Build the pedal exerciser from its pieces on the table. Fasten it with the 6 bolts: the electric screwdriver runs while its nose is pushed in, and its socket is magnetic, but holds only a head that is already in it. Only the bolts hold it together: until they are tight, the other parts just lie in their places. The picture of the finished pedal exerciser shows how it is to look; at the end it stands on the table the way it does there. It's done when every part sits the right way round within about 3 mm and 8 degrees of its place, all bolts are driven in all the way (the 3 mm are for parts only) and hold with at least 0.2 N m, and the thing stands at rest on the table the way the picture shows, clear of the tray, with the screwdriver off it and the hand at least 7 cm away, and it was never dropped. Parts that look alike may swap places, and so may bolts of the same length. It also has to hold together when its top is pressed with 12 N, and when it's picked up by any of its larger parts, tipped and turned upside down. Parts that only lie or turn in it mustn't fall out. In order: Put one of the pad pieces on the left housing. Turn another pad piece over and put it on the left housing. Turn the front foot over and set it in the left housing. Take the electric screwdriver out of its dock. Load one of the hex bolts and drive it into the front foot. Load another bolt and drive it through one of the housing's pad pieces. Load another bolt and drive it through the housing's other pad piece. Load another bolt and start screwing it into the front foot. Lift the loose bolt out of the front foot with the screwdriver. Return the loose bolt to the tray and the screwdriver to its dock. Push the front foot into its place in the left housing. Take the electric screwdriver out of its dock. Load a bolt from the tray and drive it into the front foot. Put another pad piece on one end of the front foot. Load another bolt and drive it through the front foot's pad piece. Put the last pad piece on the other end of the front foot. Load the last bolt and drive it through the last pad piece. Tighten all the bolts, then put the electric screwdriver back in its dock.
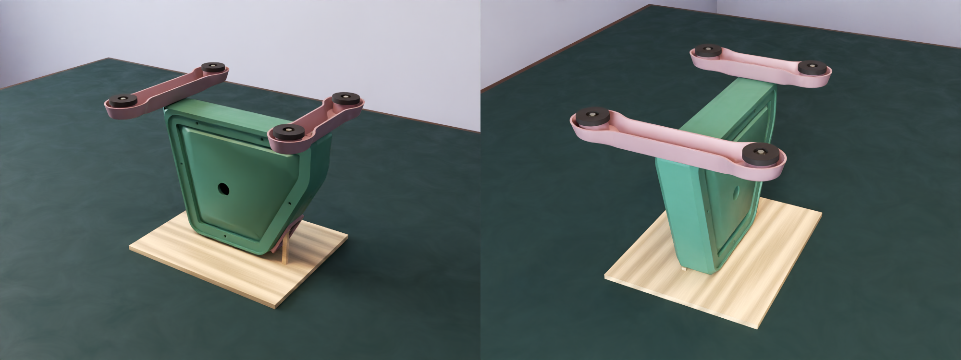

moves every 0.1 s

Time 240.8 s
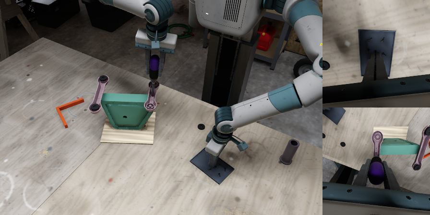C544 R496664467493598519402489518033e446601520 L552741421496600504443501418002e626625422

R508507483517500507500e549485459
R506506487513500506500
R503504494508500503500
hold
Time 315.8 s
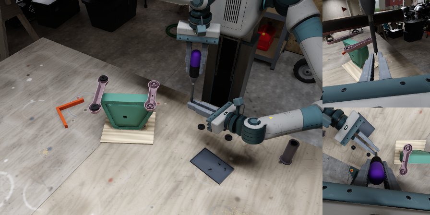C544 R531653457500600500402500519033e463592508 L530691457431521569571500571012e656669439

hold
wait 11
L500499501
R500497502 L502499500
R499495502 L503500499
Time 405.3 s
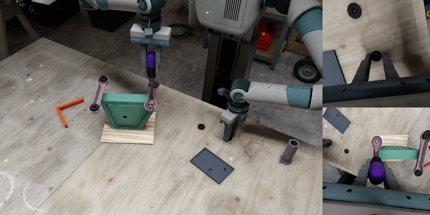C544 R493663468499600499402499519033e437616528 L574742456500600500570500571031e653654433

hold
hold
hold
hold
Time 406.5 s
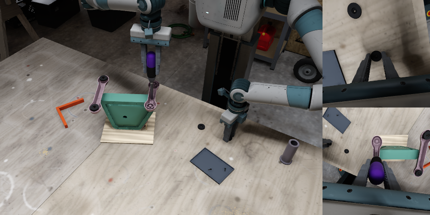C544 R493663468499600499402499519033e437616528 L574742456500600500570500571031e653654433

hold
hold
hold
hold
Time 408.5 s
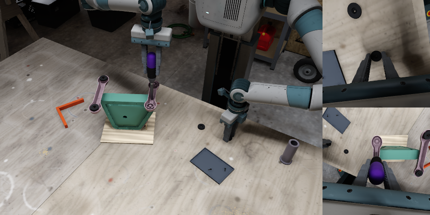C544 R493664468499600499402499519033e437616528 L574742456500600500570500571031e653654433

hold
hold
R501505502
hold
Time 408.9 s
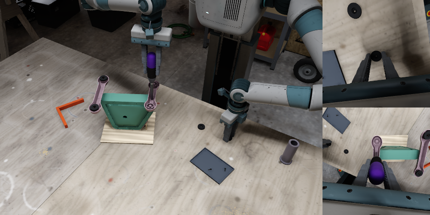C544 R493664468499600499402499519033e437616528 L574742456500600500570500571031e653654433

hold
hold
hold
R500505502501500498500
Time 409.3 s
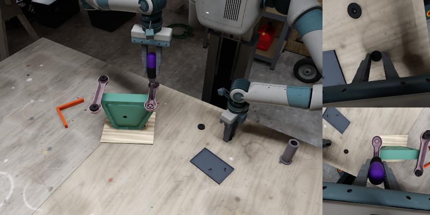C544 R494664468498600499402499519033e437616528 L574742456500600500570500571031e653654433

hold
Re500514500
hold
hold
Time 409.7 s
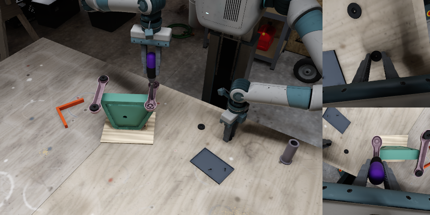C544 R493664468499600499402499519033e437618528 L574742457500600500570500571031e653655432

hold
hold
hold
hold
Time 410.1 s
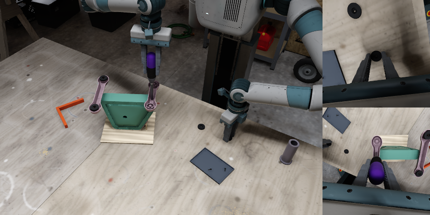C544 R493664468499600499402499519033e437619528 L574742456500600500570500571031e653655432

R501506502
hold
R501505502
hold
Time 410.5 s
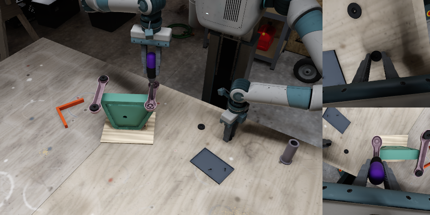C544 R493664468499600499402499519033e437619528 L574742456500600500570500571031e653655432

hold
hold
R501506503
hold
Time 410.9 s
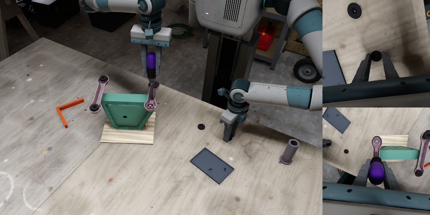C544 R493664468499600499402499519033e437619528 L574742456500600500570500571031e653655432

hold
R501505502
hold
hold
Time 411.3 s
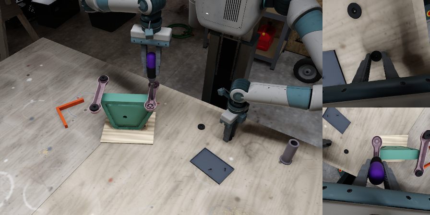C544 R493664468499600499402499519033e437619528 L574742456500600500570500571031e653655432

R501506502
hold
hold
hold
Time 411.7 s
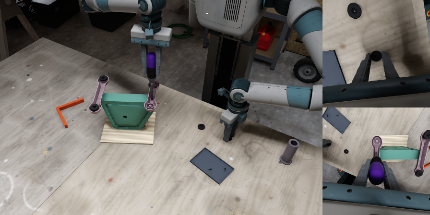C544 R493664468499600499402499519033e437619528 L574742456500600500570500571031e653655432

R501505502
hold
hold
hold
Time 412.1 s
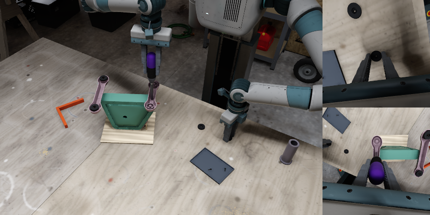C544 R493664468499600499402499519033e437619528 L574742456500600500570500571031e653655432

hold
hold
hold
hold
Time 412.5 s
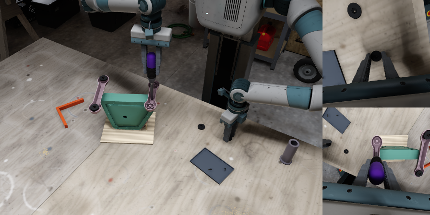C544 R493664468499600499402499519033e437619528 L574742456500600500570500571031e653655432

hold
Re501512499
hold
hold
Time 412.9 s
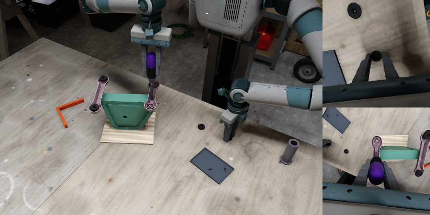C544 R493664468499600499402499519033e438620528 L574742456500600500570500571031e653655432

hold
hold
hold
hold
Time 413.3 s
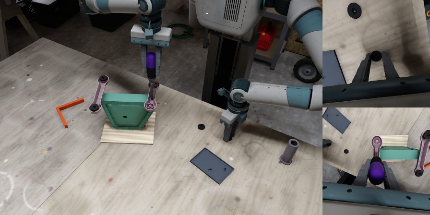C544 R493664468499600499402499519033e438620528 L574742456500600500570500571031e653655432

R501506502
hold
hold
R501505503
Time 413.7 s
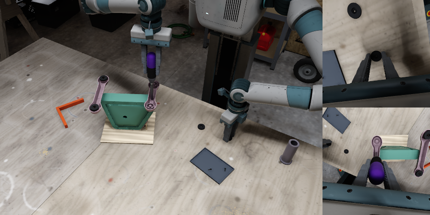C544 R493664468499600499402499519033e438620528 L574742456500600500570500571031e653655432

R501505502
hold
hold
hold
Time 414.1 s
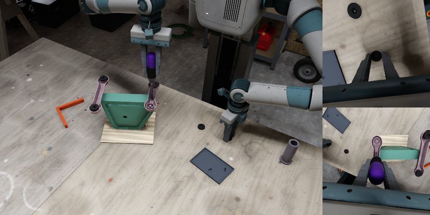C544 R493664468499600499402499519033e438620528 L574742456500600500570500571031e653655432

hold
hold
hold
hold
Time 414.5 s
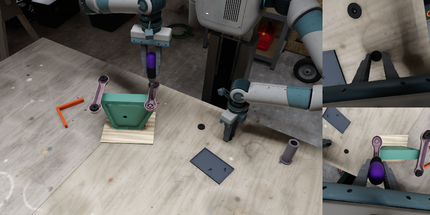C544 R493664468499600499402499519033e438620528 L574742456500600500570500571031e653655432

hold
hold
hold
hold
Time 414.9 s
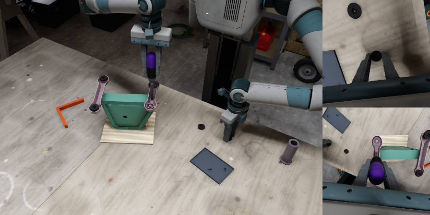C544 R493664468499600499402499519033e438620528 L574742456500600500570500571031e653655432

hold
R501501503
R501499503e499495501
R501498502
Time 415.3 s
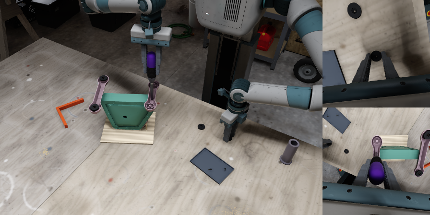C544 R493663468499600499402499519033e438620528 L574742456500600500570500571031e653655432

hold
hold
R501502503
R501505503e499500501
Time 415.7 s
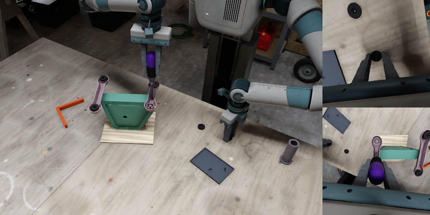C544 R493663468499600499402499519033e437618528 L574742456500600500570500571031e654655432

R501508503
Re499499502
hold
hold
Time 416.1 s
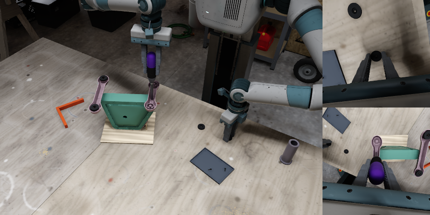C544 R493663468499600499402499519033e437617529 L574741456500600500570500571031e653654433

hold
hold
R501505503
hold
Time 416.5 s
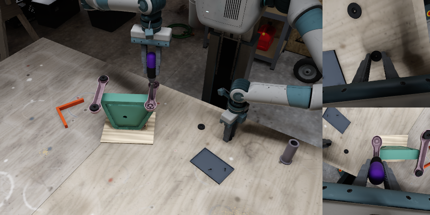C544 R493664468499600499402499519033e437617529 L574742456500600500570500571031e653654433

hold
hold
hold
hold
